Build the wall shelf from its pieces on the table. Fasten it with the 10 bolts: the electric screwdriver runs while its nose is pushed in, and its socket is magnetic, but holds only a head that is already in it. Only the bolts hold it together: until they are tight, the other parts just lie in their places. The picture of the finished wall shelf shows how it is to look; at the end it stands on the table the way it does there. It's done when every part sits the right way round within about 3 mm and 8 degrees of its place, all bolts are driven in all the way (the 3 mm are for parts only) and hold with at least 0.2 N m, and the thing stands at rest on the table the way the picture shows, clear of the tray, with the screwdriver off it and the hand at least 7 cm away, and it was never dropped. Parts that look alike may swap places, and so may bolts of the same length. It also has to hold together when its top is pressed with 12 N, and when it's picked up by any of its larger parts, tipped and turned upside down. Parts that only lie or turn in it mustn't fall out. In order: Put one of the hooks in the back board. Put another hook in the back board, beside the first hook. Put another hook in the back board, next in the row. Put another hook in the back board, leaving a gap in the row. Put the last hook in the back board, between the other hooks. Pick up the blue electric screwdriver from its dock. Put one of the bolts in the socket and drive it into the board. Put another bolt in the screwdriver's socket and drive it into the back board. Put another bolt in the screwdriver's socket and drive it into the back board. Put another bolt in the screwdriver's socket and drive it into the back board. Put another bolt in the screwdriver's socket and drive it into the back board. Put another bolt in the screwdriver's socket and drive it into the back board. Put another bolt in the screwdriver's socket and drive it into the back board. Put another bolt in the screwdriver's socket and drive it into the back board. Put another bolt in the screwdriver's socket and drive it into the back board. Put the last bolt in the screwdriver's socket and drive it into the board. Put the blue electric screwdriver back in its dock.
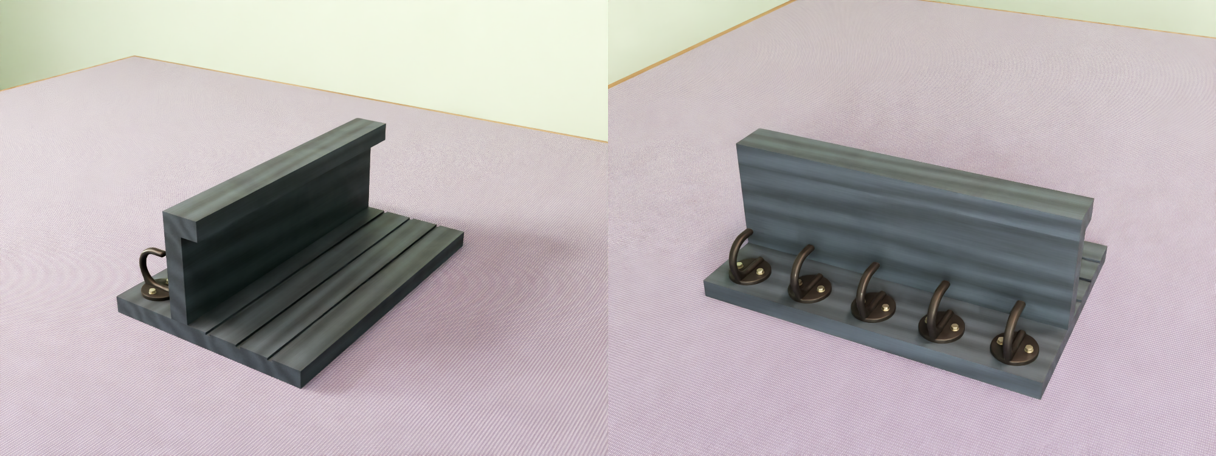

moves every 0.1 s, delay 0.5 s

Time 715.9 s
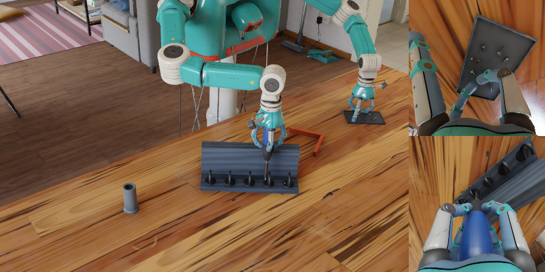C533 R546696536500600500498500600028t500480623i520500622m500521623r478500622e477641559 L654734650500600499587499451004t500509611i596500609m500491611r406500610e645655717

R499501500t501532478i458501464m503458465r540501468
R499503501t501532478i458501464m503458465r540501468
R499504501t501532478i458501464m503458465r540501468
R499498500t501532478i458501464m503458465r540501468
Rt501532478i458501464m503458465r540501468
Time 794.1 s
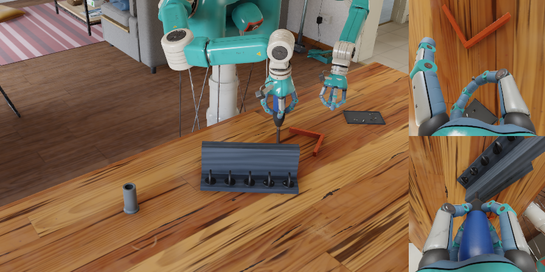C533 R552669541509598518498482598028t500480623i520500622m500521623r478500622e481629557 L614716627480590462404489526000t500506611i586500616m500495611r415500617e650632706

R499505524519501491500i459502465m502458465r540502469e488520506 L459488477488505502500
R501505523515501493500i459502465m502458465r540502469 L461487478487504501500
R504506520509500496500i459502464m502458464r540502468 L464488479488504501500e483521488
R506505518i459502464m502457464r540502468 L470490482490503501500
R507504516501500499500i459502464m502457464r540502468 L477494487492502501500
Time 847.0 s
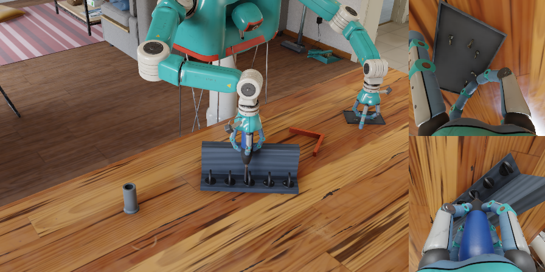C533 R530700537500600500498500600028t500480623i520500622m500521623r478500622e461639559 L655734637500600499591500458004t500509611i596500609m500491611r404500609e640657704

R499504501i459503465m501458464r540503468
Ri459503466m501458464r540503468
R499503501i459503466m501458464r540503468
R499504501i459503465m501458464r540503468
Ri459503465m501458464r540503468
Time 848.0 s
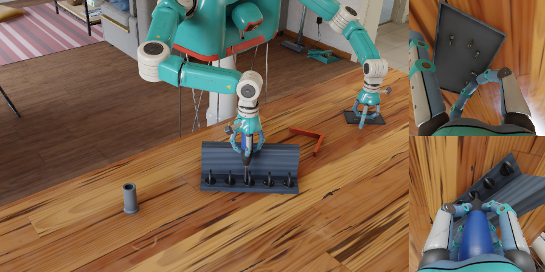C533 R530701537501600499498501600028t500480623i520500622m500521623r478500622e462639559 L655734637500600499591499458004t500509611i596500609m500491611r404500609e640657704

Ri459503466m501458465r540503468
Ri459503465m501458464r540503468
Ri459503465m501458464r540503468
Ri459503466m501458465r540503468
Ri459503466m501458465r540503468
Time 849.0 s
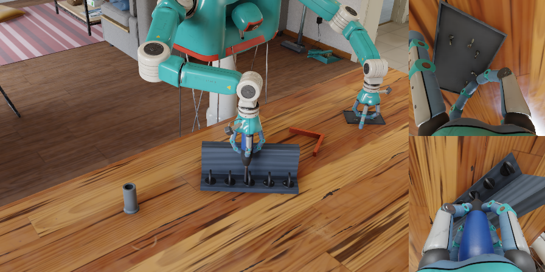C533 R530702537500600499498501600028t500480623i520500622m500521623r478500622e462639559 L655734637500600499591499458004t500509611i596500609m500491611r404500609e640657704

Ri459503466m501458465r540503468
Ri459503465m501458464r540503468
Ri459503465m501458464r540503468
Ri459503466m501458465r540503468
Ri459503466m501458465r540503468
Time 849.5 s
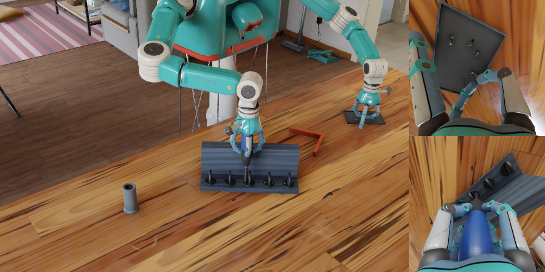C533 R530702537500600499498501600028t500480623i520500622m500521623r478500622e462639559 L655734637500600499591499458004t500509611i596500609m500491611r404500609e640657704

Ri459503466m501458465r540503468
Ri459503465m501458464r540503468
R498502501500500500500i459503466m501458465r540503468
Ri459503466m501458465r540503468
Ri459503466m501458465r540503468
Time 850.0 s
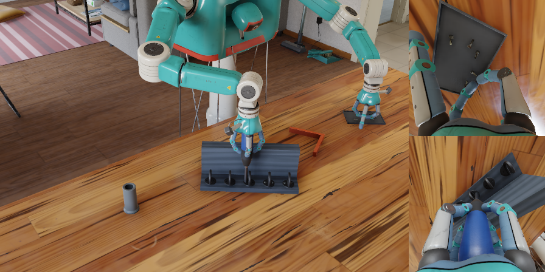C533 R530702537500600499498501600028t500480623i520500622m500521623r478500622e462640559 L655734637500600499591499458004t500509611i596500609m500491611r404500609e640657704

Ri459503465m501458464r540503468
Ri459503465m501458464r540503468
Ri459503466m501458465r540503468 L500500500
Ri459503466m501458465r540503468 L500501501
Ri459503466m501458465r540503468 L499503502500501500500
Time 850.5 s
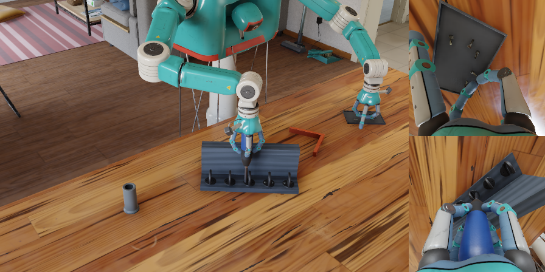C533 R530702537501600499498501600028t500480623i520500622m500521623r478500622e461640560 L655734637500600499591499458004t500509611i596500609m500491611r404500609e640657704

Ri459503465m501458464r540503468 L500503502
Ri459503465m501458464r540503468 L500503502
Ri459503466m501458465r540503468 L499503502
Ri459503466m501458465r540503468 L499504502
Ri459503466m501458465r540503468 L499503501
Ri459503465m501458464r540503468 L500501500
Ri459503465m501458464r540503468 L500500500
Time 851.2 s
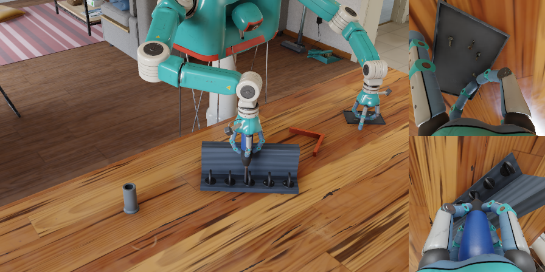C533 R530702537501600499498501600028t500480623i520500622m500521623r478500622e461640560 L655735638500600499590500457004t500509611i596500609m500491611r404500609e639658704

Ri459503466m501458465r540503468 L500500500
Ri459503466m501458465r540503468 L499501501
Ri459503466m501458465r540503468 L499501501
Ri459503465m501458464r540503468
R500498500500500500500i459503465m501458464r540503468 L499499500
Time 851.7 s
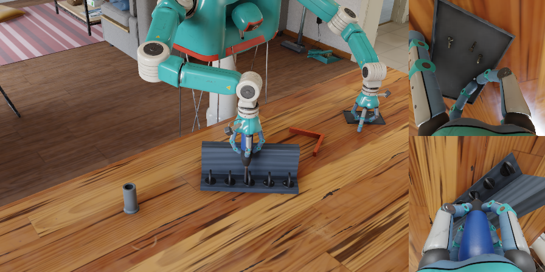C533 R530702537501600499498501600028t500480623i520500622m500521623r478500622e461640560 L655738638500600499590500457004t500509611i596500609m500491611r404500609e639659704

Ri459503466m501458465r540503468
Ri459503466m501458465r540503468
Ri459503466m501458465r540503468 Lm500499501
Ri459503466m501458465r540503468
Ri459503466m501458465r540503468
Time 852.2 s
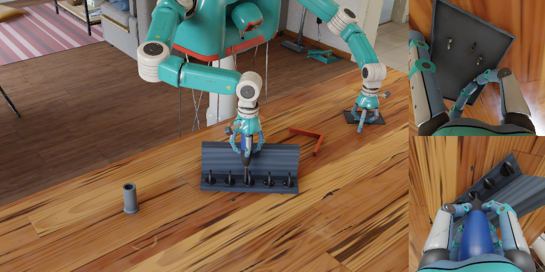C533 R530702537501600499498501600028t500480623i520500622m500521623r478500622e461640560 L655738638500600499590499457004t500509611i596500609m500492611r404500609e639659704

Ri459503466m501458465r540503468
Ri459503466m501458465r540503468 Lt500501501
Ri459503466m501458465r540503468
Ri459503466m501458465r540503468 Lm500498501
Ri459503466m501458465r540503468 L500500500
Ri459503466m501458465r540503468 L500501500t500496501m500504501
Ri459503466m501458465r540503468
Ri459503465m501458464r540503468 Lt500496500
Ri459503465m501458464r540503468 Lt500500499m500501499
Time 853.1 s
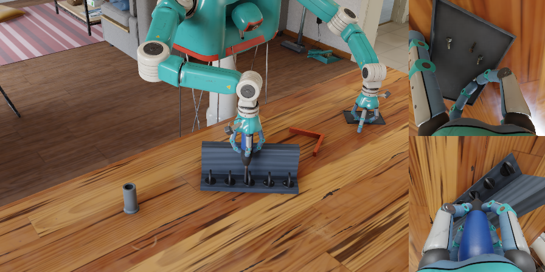C533 R530701537501600499498501600028t500480623i520500622m500521623r478500622e461639559 L655738638500600499590499457004t500509611i596500609m500492611r404500609e639659704

Ri459503466m501458465r540503468 Lt500498497i498500502m500504496r502500502
Ri459503466m501458465r540503468 L500501501500500499500i495500504m500505496r505500504
Ri459503466m501458465r540503468 Li495500504r505500504
Ri459503466m501458465r540503468 L501497501i495500504r505500504
Ri459503465m501458464r540503468 L501494501i495500504r505500504
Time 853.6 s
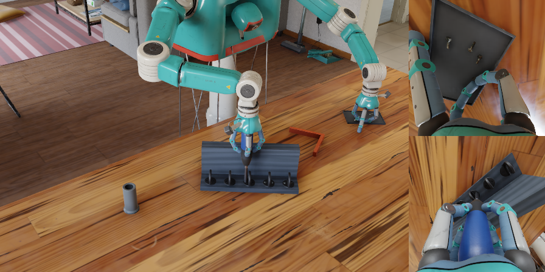C533 R530701537501600499498501600028t500480623i520500622m500521623r478500622e461639559 L655738638500600499590499457000t500506611i596500609m500494611r404500609e638659704

Ri459503465m501458464r540503468 L500492500t500497499i495500504r505500504
Ri459503466m501458465r540503468 L500490500i495500504r506500504
Ri459503466m501458465r540503468 L500489500t500497498i495500504r504500502
Ri459503466m501458465r540503468 L499489500i497500502r502500501
Ri459503466m501458465r540503468 Li499500501r503500502
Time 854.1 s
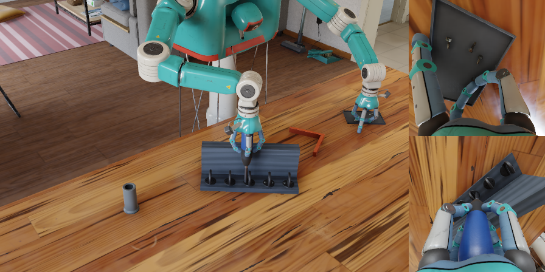C533 R530701537501600499498501600028t500480623i520500622m500521623r478500622e461639559 L655738638501600499590499457000t500506610i592500612m500494610r409500613e639659704

Ri459503466m501458465r540503468 Lr505500503
Ri459503466m501458465r540503468 Li499500500r504500502
Ri459503465m501458464r540503468 Li499500500
Ri459503465m501458464r540503468 L500498500i499500500r502500501
Ri459503466m501458465r540503468 Li496500502r503500501
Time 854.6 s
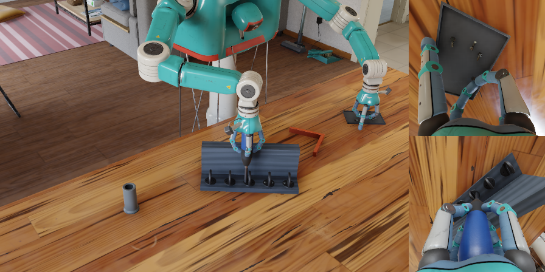C533 R530701537501600499498501600028t500480623i520500622m500521623r478500622e461639559 L655734638501600499590499457000t500505610i585500617m500494611r416500618e640657705

Ri459503466m501458465r540503468 Li495500503
Ri459503466m501458465r540503468 Lt500498498i495500503m500504497
Ri459503465m501458464r540503468 Lt500498499i497500501r499500499
Ri459503465m501458464r540503468 Li500500499m500503498r497500499
Ri459503466m501458465r540503468 Li503500498r496500498
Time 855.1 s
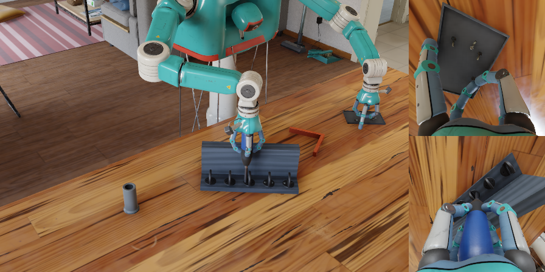C533 R530701537501600499498501600028t500480623i520500622m500521623r478500622e461639559 L655734638501600499590499457000t500505610i584500618m500494611r421500620e640657705

Ri459503466m501458465r540503468 Li504500498r496500498
Ri459503466m501458465r540503468 Lt500499499i504500498r496500498
Ri459503465m501458464r540503468 Li503500498
Ri459503465m501458464r540503468 Li503500499m500502498r497500498
Ri459503466m501458465r540503468 Li502500499
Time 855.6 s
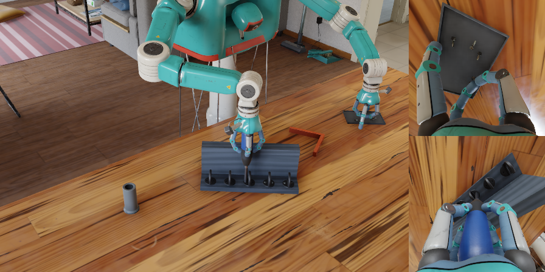C533 R530701537501600499498501600028t500480623i520500622m500521623r478500622e461639559 L655734638501600499590499457000t500505611i579500620m500494611r421500620e640657705

Ri459503466m501458465r540503468 Li501500499r498500499
Ri459503466m501458465r540503468 Li501500499
Ri459503465m501458464r540503468
Ri459503465m501458464r540503468
Ri459503466m501458465r540503468
Ri459503466m501458465r540503468
Ri459503466m501458465r540503468
Ri459503466m501458465r540503468 Lr499500499
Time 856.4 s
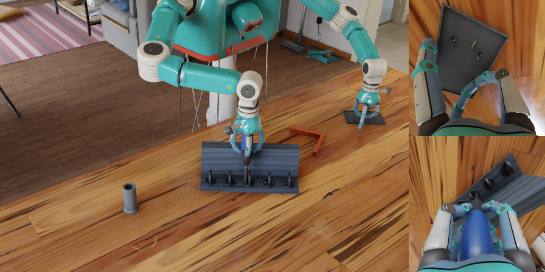C533 R530701537501600499498501600028t500480623i520500622m500521623r478500622e461639559 L655734638501600499590499457000t500505610i585500617m500494610r414500617e640657705

Ri459503466m501458465r540503468
Ri459503466m501458465r540503468
Ri459503465m501458465r540503468
Ri459503465m501458465r540503468
Ri459503466m501458465r540503468
Ri459503466m501458465r540503468
Ri459503466m501458465r540503468
Ri459503466m501458465r540503468
Ri459503465m501458465r540503468 Lm500502499
Ri459503465m501458465r540503468
Ri459503466m501458465r540503468
Ri459503466m501458465r540503468
Ri459503466m501458465r540503468
Ri459503466m501458465r540503468
Ri459503465m501458465r540503468
